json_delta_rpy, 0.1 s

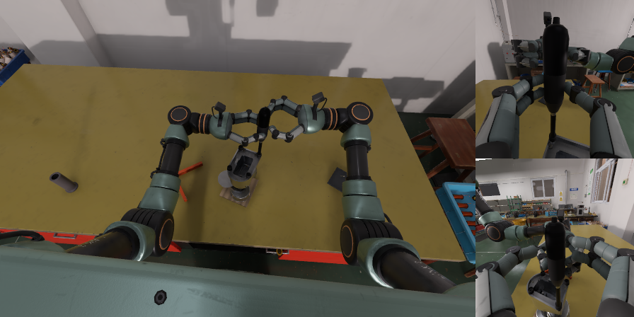R 528 -36 372, -10 99 0, 99 10 0, 47, tips 0 -33 130, 12 31 131, -12 32 131. L 527 -22 327, -4 -100 -1, -100 4 -2, 26, tips 0 21 145, 12 -22 146, -12 -22 146. Base. Camera 123 6 799, 54 5 -84, 10 -100 0

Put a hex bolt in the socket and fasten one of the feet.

{"right": {"position": {"x": -0.5, "y": 5.4, "z": -0.6}}, "left": {"grip": 0.09}}
